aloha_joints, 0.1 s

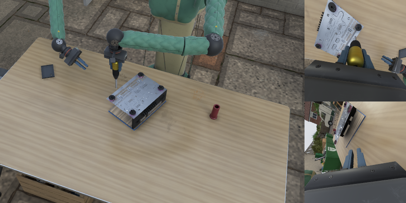R joints 59 75 -84 101 -26 45 -50, 695 -381 121, 19 90 -40, 59 -43 -69, 12. L joints 88 14 -83 85 -93 96 -109, 813 -127 315, 0 0 -100, 0 -100 0, 37. Torso joints 702. Base. Camera 1972 364 1554, -62 -15 -77, -31 95 7
[1.532, 0.241, -1.441, 1.482, -1.624, 1.681, -1.907, 0.33, 1.032, 1.303, -1.465, 1.771, -0.451, 0.789, -0.869, 0.11, 0.702, 0.000, 0.000, 0.000]

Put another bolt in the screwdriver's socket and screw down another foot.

[1.534, 0.284, -1.441, 1.448, -1.626, 1.680, -1.984, 0.01, 1.138, 1.311, -1.567, 1.758, -0.532, 0.802, -0.565, 0.11, 0.701, 0.000, 0.000, 0.000]
